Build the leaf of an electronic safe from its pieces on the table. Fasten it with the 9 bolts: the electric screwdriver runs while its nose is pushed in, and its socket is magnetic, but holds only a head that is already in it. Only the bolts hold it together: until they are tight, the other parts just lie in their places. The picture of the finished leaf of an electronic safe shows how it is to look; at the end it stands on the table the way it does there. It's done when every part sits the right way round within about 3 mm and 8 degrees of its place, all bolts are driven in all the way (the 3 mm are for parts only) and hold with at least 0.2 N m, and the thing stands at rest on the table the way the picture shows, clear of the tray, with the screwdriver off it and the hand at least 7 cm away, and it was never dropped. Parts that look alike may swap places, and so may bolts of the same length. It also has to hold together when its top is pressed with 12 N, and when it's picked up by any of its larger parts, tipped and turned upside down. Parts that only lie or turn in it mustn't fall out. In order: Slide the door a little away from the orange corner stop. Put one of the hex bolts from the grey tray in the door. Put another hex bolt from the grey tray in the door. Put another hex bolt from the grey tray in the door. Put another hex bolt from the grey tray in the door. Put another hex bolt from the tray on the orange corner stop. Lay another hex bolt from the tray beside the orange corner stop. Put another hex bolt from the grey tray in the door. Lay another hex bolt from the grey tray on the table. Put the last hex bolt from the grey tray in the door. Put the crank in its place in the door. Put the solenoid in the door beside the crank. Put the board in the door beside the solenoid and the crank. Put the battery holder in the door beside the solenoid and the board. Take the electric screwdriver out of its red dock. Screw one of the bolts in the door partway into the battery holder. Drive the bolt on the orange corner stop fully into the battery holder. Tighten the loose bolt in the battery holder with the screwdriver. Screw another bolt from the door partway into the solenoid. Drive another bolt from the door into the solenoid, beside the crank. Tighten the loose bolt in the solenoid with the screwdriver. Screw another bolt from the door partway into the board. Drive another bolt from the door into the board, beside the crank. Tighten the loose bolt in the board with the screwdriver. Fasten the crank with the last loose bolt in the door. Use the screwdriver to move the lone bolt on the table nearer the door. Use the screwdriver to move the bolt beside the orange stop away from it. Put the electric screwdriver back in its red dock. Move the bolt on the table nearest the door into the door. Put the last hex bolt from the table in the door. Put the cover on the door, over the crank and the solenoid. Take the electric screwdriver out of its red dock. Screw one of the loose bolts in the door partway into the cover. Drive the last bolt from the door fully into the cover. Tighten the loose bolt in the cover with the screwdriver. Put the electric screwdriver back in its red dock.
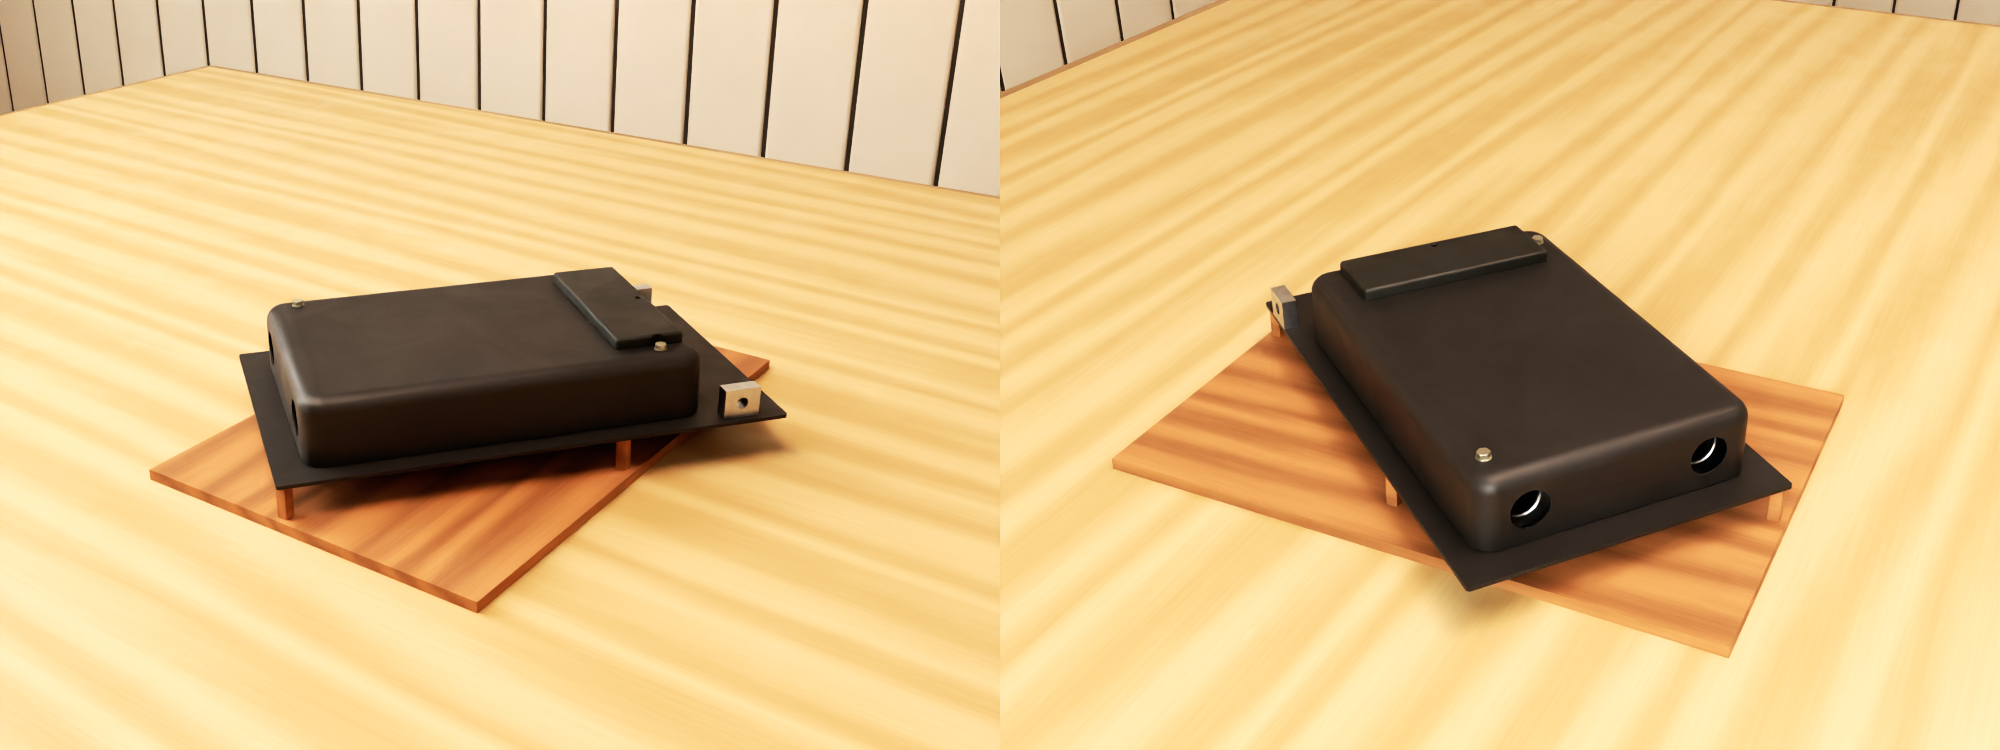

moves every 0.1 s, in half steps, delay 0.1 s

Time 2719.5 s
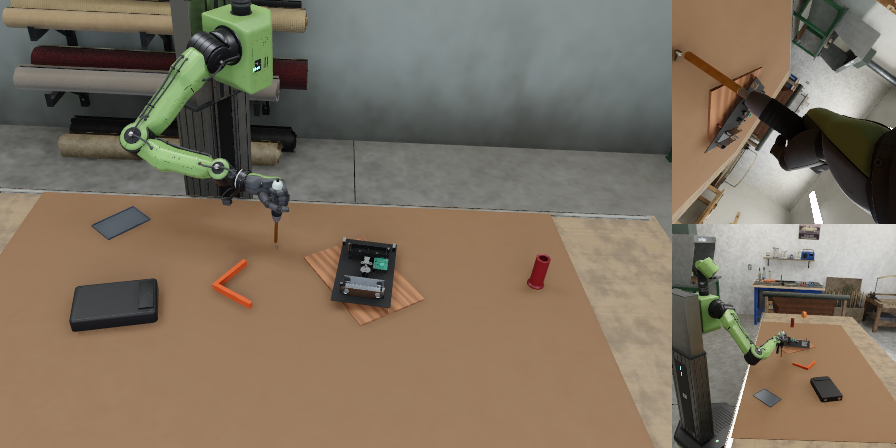C537 R473755602549507413587507550000t535564602i520538566m505537566r490536559e361739658

hold
hold
hold
hold
hold
Rm501511495
hold
hold
hold
hold
Rm499511494
hold
hold
hold
hold
hold
hold
hold
hold
Rr500508494
hold
hold
hold
hold
hold
hold
Ri501506491
hold
hold
Rr499508494
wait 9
R500490502m500510494
R500476502i500506491e500476500
R500458500e500458502
